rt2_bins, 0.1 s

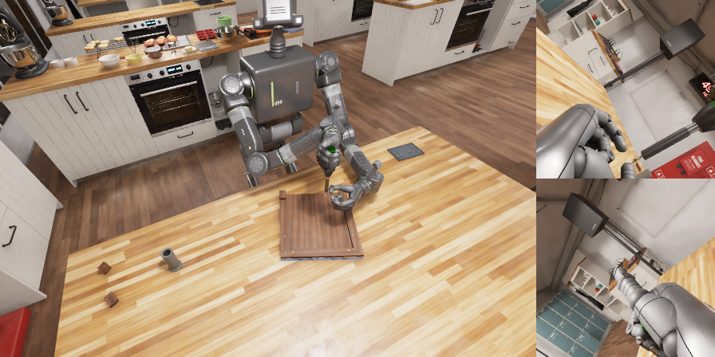R 583 -77 367, 100 3 4, 3 -100 5, 0, tips 66 95 80, 22 39 71, 5 38 70, -11 35 68, -28 41 73. L 526 -73 176, -42 -89 17, -91 42 -1, 5, tips 18 -32 107, 18 -61 107, 6 -43 74, -10 -41 66, -22 -40 58. Base. Camera 1011 -471 850, -68 25 -69, 41 91 -7

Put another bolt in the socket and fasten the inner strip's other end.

0 119 123 129 130 124 130 255 128 128 128 128 128 128 128 128 128 128 128 128 128 128 128 126 133 127 138 127 123 242 128 128 128 128 128 128 128 128 128 128 128 128 129 128 129 128 128 128
